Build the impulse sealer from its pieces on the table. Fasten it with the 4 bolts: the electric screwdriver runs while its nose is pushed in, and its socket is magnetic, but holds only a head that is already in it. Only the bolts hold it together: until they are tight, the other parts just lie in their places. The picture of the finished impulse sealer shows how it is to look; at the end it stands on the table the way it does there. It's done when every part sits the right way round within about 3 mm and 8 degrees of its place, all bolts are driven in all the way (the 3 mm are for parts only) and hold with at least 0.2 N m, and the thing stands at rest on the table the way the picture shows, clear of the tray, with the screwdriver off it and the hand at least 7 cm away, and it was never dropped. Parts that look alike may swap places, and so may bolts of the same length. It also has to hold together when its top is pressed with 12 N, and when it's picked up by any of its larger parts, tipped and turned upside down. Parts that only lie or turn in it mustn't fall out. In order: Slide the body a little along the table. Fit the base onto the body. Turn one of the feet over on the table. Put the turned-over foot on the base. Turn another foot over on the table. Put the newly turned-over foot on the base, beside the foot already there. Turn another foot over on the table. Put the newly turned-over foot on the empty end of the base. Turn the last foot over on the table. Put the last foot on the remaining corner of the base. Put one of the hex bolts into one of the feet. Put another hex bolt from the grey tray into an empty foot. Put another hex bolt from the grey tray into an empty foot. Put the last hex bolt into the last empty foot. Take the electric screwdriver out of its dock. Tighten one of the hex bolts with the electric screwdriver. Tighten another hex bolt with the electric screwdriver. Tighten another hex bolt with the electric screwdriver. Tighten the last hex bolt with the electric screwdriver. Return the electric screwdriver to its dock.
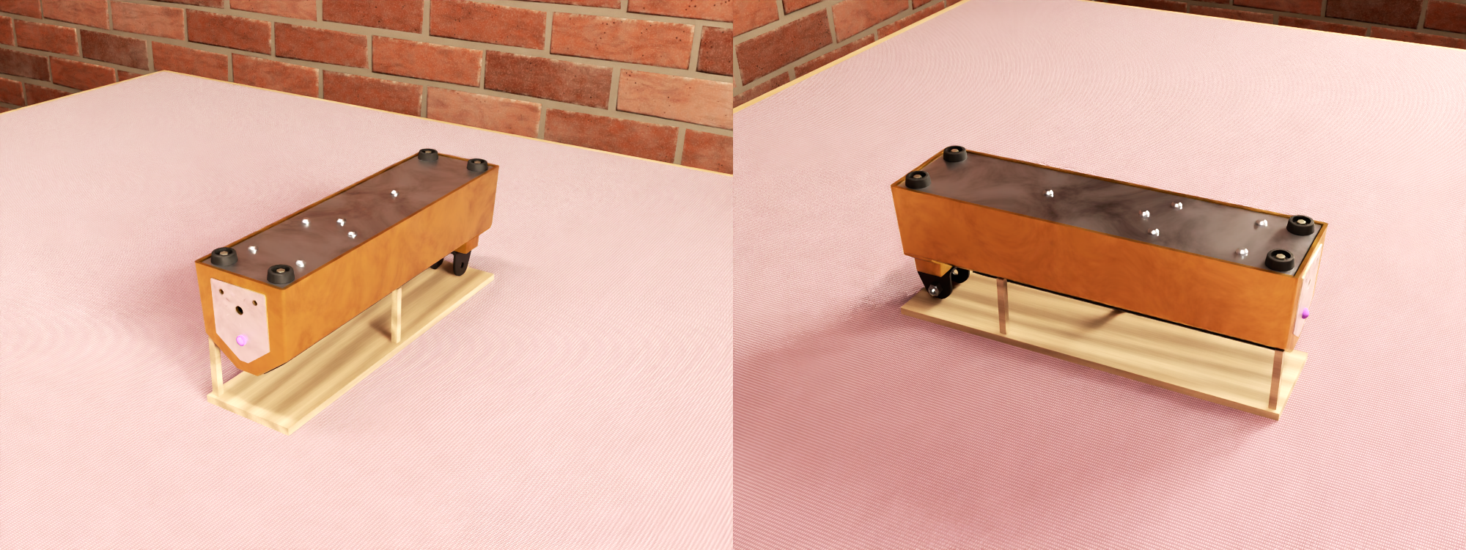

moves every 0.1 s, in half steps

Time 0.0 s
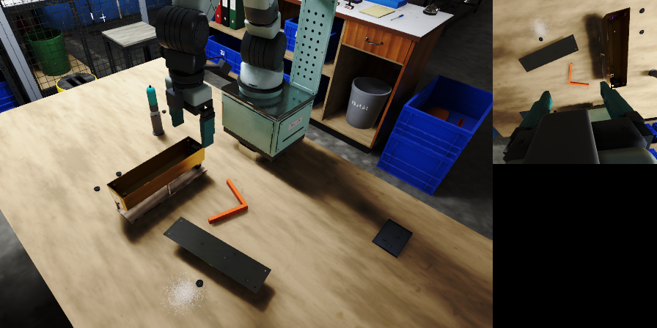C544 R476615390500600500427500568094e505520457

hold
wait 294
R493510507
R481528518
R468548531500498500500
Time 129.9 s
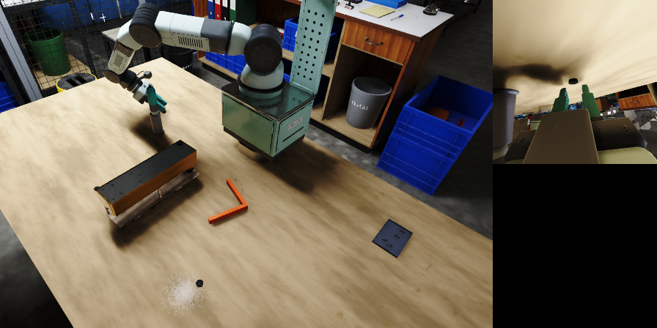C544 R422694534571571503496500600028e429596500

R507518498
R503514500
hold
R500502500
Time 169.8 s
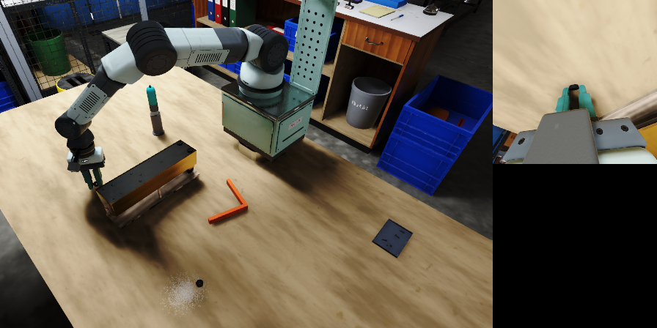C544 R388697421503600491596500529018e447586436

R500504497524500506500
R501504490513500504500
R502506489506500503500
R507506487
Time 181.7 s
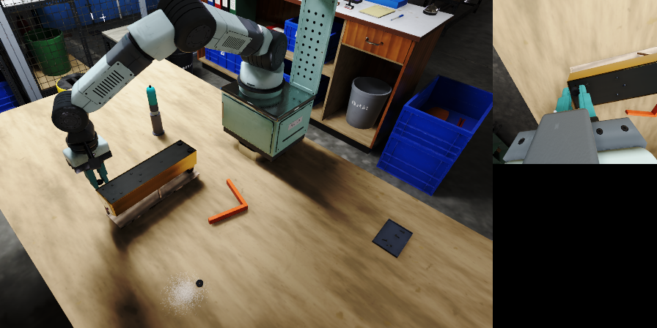C544 R409665394500600501569500573018e473563422

hold
R500502500500500500500
hold
R500500500
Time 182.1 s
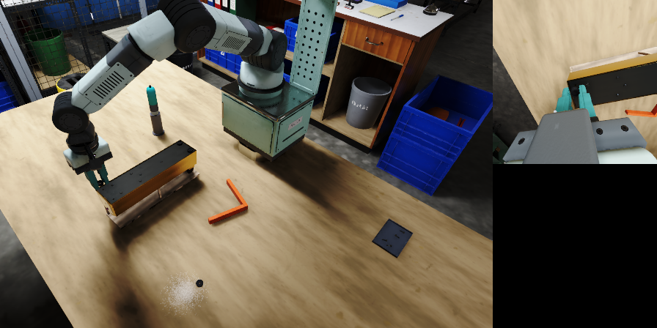C544 R409665394500600500568500573018e472564422

hold
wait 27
R500502500
R501504501
R501508501
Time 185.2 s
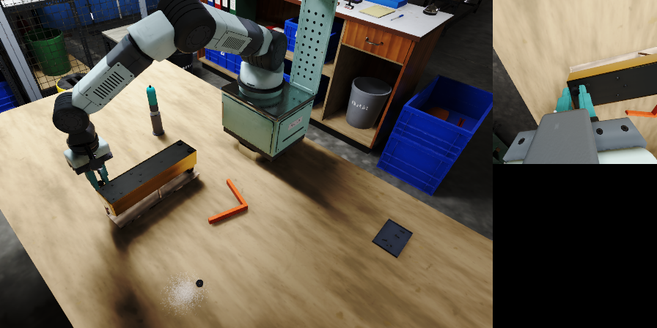C544 R409665394500600500568500573018e472564422

R501510501
R501512501
R500512500
R500512500
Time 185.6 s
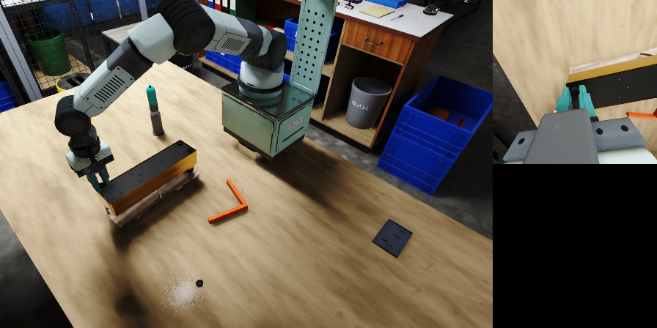C544 R409668395500600500568500573018e472565422

R501512499
R501512499
R501510499
R500508500
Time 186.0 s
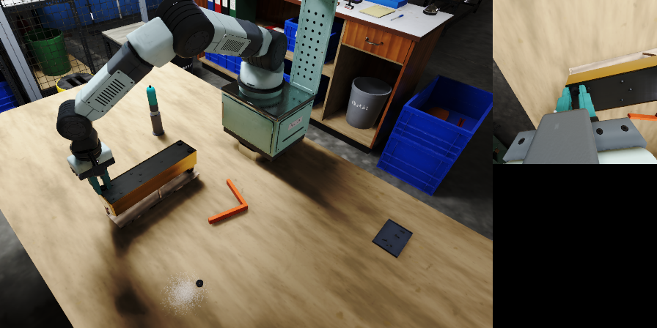C544 R409670394500600500568500573018e471566422

hold
R499504501
R500504500
R500504500
R500500500
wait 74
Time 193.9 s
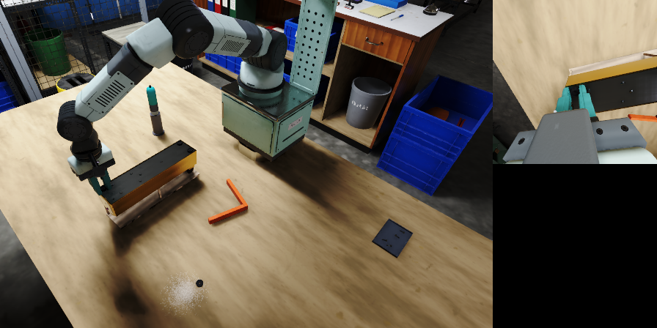C544 R409671395500600500568500573018e471567422

R500500500500500500514
R500500500500500500509
hold
hold
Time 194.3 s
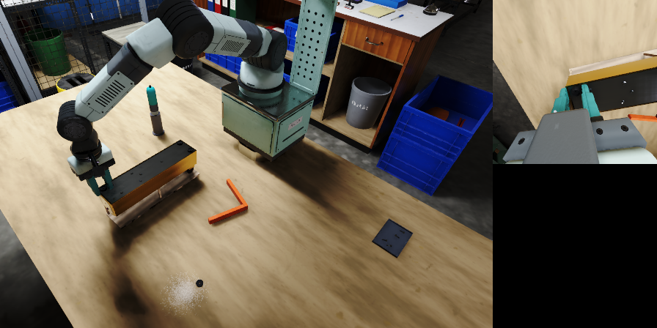C544 R409671395500600500568500573027e471567422

R500500500500500500509
R501498499
R501492499
R510488498500498497500
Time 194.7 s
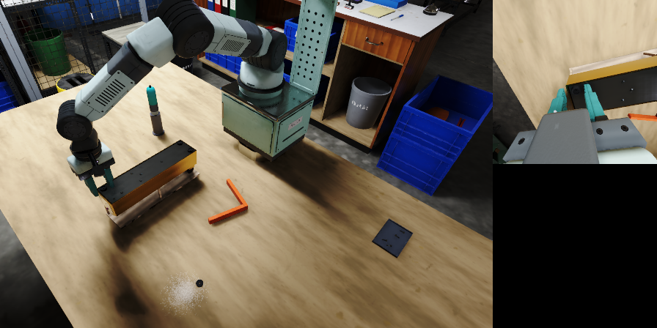C544 R409670394500600500568500573036e471566422

R517480491498496496500
R533476474495494490500
R551476457492490485500
R569482447490488482500
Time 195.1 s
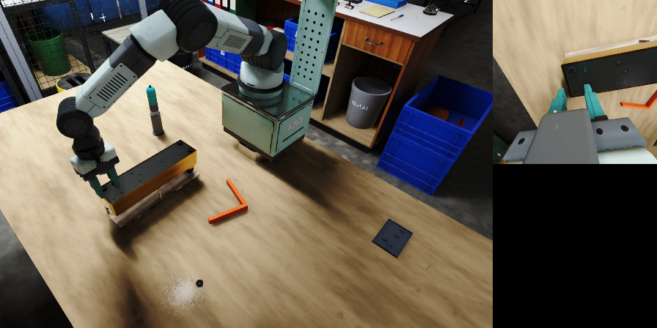C544 R418665388508600496564498577036e473563422

R580490441488486481500
R584500437488484478500
R586508435488484478500
R586516435488484478500
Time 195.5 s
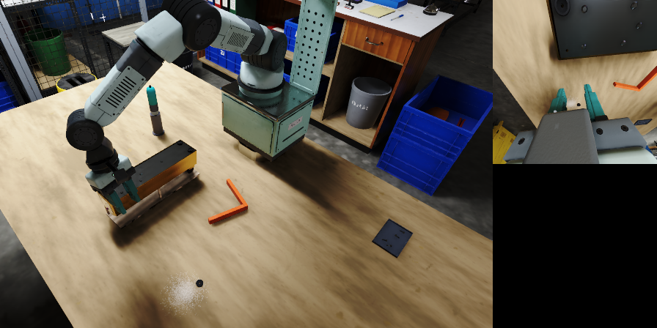C544 R436666374524596490554496584036e475562421

R586522435487484476500
R584526437488484475500
R584528437489484476500
R582530440488484478500
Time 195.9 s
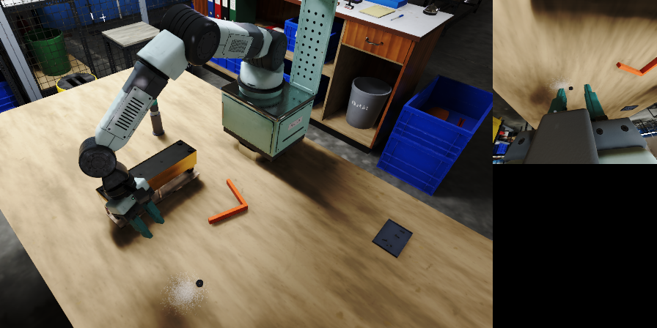C544 R454671361542590486543494590036e475569418

R580532444487486479500
R579538445488486478500
R578544444487484476500
R568552448488484478500
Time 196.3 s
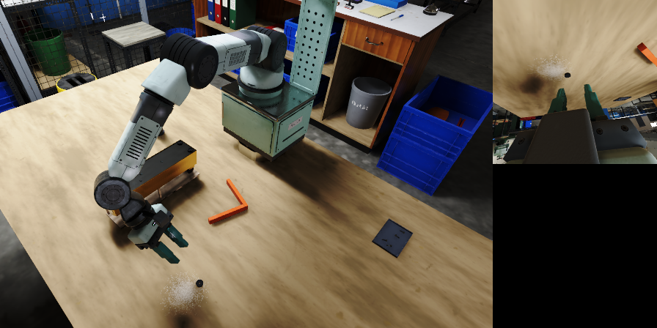C544 R471680349557580484531496595036e474582413

R559556454488486481500
R550554462490488482500
R535544475491492486500
R521530487494496492500
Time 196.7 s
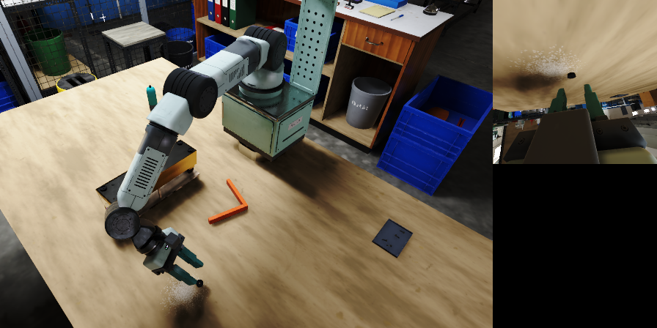C544 R480690342568572484523499597036e474600410

R510516493497498494500
R504506496
hold
hold
hold
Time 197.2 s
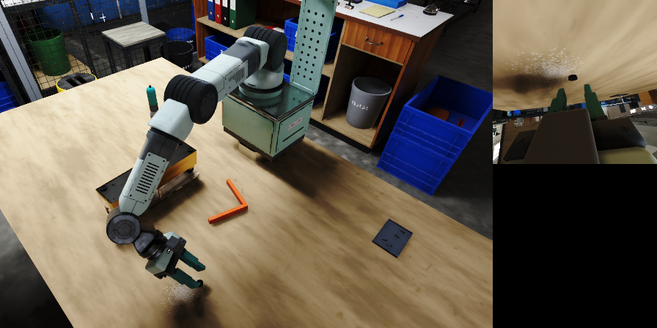C544 R481691342569571484523500597036e474604410

hold
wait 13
R500502500500500500496
R504510498
R507516498500500500496
